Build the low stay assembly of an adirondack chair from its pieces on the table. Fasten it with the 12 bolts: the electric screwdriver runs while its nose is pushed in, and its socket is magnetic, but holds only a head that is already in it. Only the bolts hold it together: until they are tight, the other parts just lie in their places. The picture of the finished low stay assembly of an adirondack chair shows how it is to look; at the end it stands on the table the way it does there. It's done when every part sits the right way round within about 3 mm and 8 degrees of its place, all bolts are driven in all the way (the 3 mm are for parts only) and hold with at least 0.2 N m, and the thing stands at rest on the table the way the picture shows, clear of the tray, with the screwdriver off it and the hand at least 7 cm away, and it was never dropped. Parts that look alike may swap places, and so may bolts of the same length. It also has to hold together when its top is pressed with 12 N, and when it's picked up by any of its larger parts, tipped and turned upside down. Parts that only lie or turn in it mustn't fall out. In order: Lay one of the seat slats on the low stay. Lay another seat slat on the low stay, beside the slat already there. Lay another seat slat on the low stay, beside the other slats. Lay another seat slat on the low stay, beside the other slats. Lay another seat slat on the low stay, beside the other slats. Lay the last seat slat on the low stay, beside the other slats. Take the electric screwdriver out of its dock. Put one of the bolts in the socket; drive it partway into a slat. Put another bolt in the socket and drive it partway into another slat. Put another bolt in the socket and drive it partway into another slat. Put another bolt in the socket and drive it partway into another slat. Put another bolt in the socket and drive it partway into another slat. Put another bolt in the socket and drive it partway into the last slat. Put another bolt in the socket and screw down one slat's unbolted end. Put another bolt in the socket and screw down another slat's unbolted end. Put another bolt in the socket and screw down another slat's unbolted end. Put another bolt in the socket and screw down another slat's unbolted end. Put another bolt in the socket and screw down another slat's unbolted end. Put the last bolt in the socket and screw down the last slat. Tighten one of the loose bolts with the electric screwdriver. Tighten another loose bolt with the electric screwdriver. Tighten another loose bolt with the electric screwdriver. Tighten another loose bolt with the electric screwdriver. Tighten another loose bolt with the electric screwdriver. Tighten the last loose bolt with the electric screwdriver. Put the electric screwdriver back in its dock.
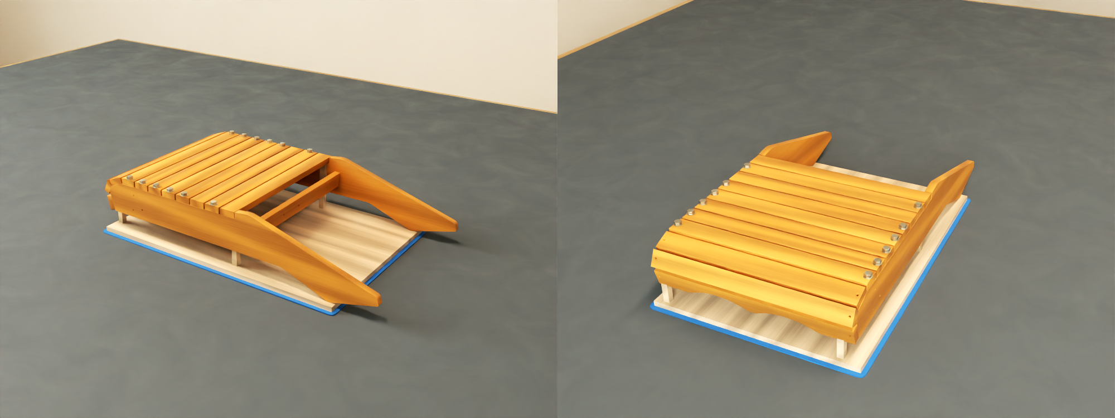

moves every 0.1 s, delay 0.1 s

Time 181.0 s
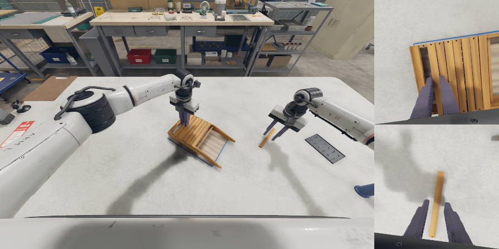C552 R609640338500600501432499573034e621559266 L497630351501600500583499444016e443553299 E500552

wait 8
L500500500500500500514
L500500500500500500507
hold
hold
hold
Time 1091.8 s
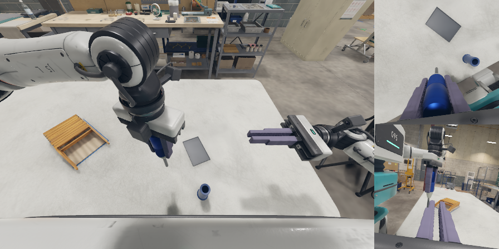C552 R546575296400501500500500600010e630568224 L485583287499600500593501464037e408527295 E500552

L544502478500486499500
L545502478500485499500
L545502479500485499500
L540502481500487499500
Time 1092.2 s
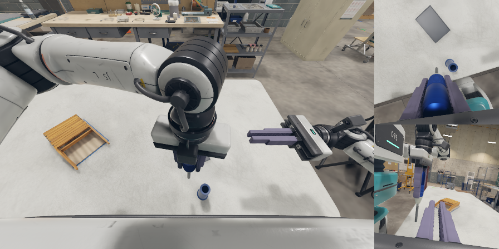C552 R546575296400501500500500600010e630568224 L505584277500600500599500486037e430524301 E500552

L532501484500490499500
L520504489500493499500
L510507495
L504507498
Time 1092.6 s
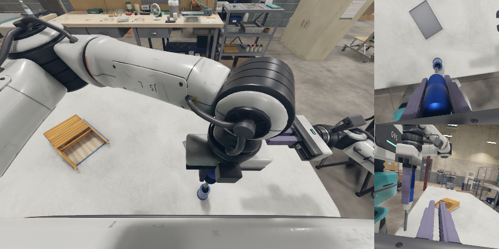C552 R546575296400501500500499600010e629568224 L517587271500600500600500500037e446523301 E500552

L501504500
hold
L499500500
hold
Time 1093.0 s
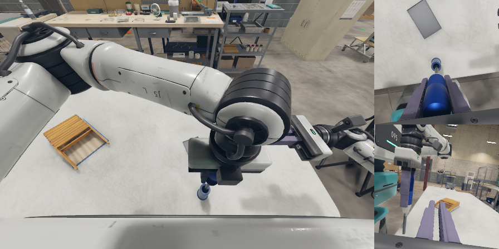C552 R546575296400501500500500600010e630568224 L517588271501600500600499500037e447524301 E500552

L500499500500499500500
hold
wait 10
L499500500
L499503501
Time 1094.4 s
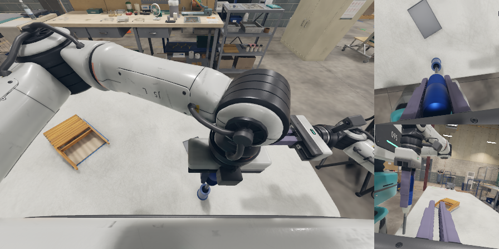C552 R546575296400501500500500600010e630568224 L517589271501600500600499501037e447524301 E500552

L499510501
L500519500
L500526499
L500528499
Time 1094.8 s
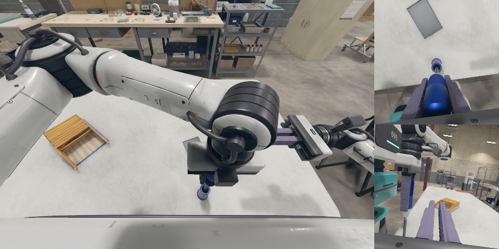C552 R546575296400501500500500600010e630568224 L517594272501600500600499501037e447527301 E500552

L500528500
L500528500
L501526500
L501521500
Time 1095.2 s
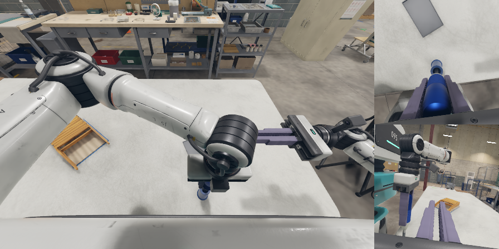C552 R546575296400501500500500600010e630568224 L517607271501600500600499501037e447534301 E500552

L500516500
L500511500
L500506500
L499503500
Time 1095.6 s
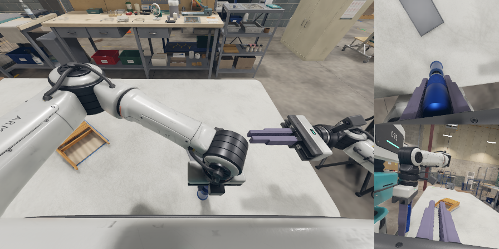C552 R546575296400501500500500600010e630568224 L517615272501600500600499501037e448538301 E500552

L499501500
hold
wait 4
L500500500
L500501500
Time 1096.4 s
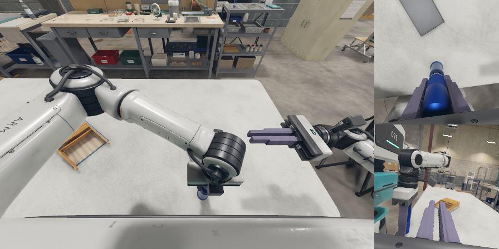C552 R546575296400501500500500600010e630568224 L517617272501600500600499501037e448539301 E500552

L500502499
L500502500
L500501500
L500501500
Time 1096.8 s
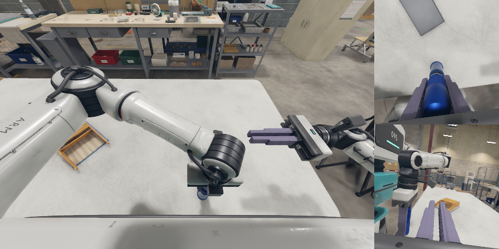C552 R546575296400501500500500600010e630568224 L517618271501600500600499501037e448539301 E500552

L500502500
hold
L500501500
L500501500
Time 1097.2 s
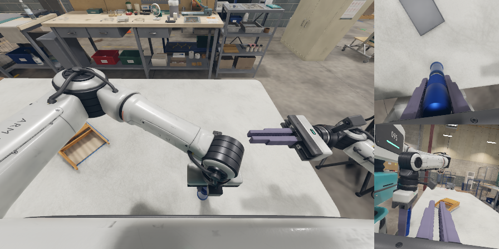C552 R546575296400501500500500600010e630568224 L517619272501600500600499501037e448540301 E500552

L500501500
L500501499
L500502499
L500502499
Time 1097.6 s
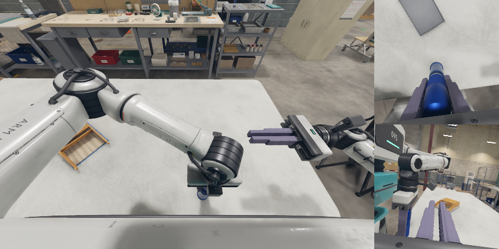C552 R546575296400501500500500600010e630568224 L517620272501600500600499501037e448540301 E500552

L499502499
L500499500
L500498500
hold
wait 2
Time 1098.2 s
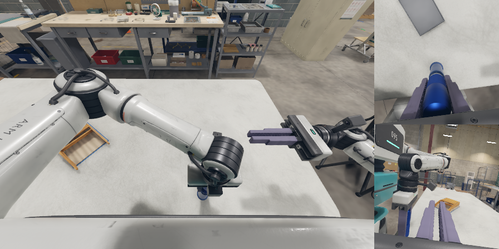C552 R546575296400501500500500600010e630568224 L517620272501600500600499501037e448541301 E500552

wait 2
L500498500500500500525
L500499499
L500499499
hold
L499499500
hold
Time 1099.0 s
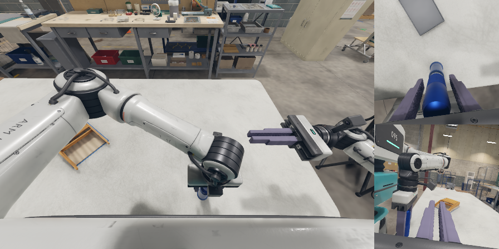C552 R546575296400501500500500600010e630568224 L517619271501600500600499501062e448540301 E500552

hold
L500498500
L500493500
L500482500
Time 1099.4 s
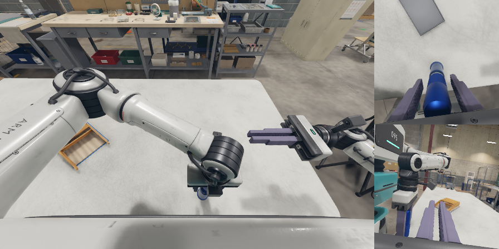C552 R546575296400501500500500600010e630568224 L517619271501600500600499501062e448540301 E500552

L500468501
L500458501
L500454500
L499455500
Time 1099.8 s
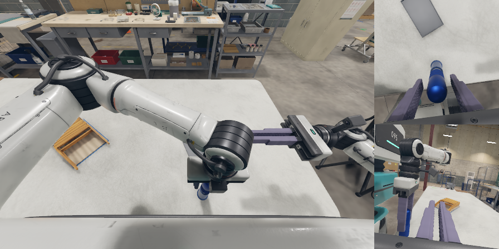C552 R546575296400501500500500600010e630568224 L517606272501600500600499501062e447533301 E500552

L497456501
L486465506
L470479513
L460489518
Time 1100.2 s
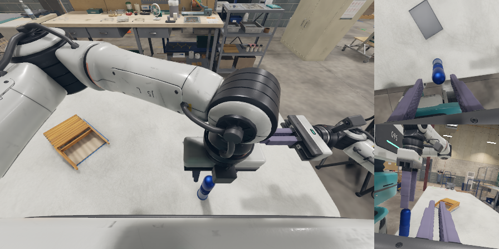C552 R546575296400501500500499600010e629568224 L514587273501600500600499500062e443524301 E500552

L458493519
L463495517
L470495514
L478496510
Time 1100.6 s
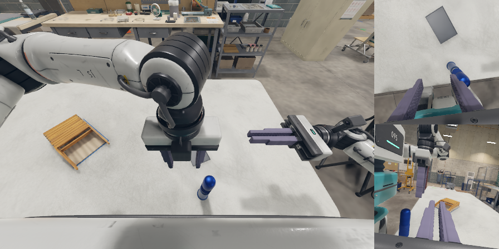C552 R546575296400501500500499600010e630568224 L497583281502600500600498501062e423524299 E500552

L484498507
L490499504
L495499503
L498499502
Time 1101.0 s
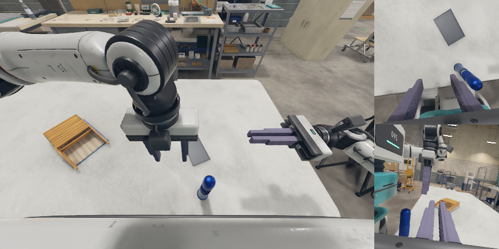C552 R546575296400501500500500600010e630568224 L489582284501600500600499500062e415524297 E500552

hold
hold
L500500500
hold
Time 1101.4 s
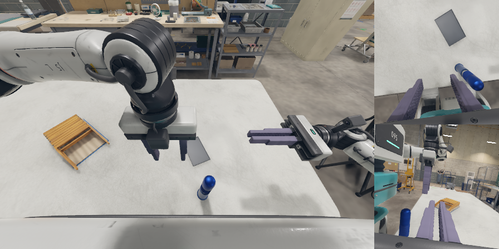C552 R546575296400501500500500600010e630568224 L489582284501600500600499501062e414524297 E500552

hold
hold
hold
hold
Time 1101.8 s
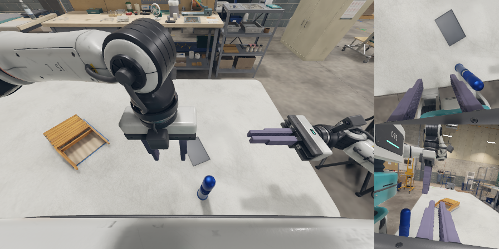C552 R546575296400501500500500600010e630568224 L489582284501600500600499501062e414524297 E500552

hold
hold
hold
hold
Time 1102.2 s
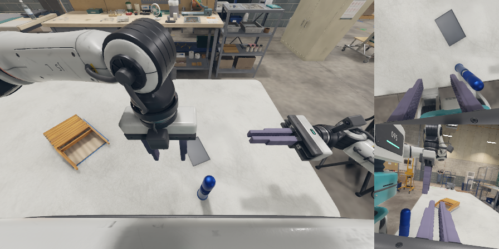C552 R546575296400501500500500600010e630568224 L489582284501600500600499501062e414524297 E500552

done
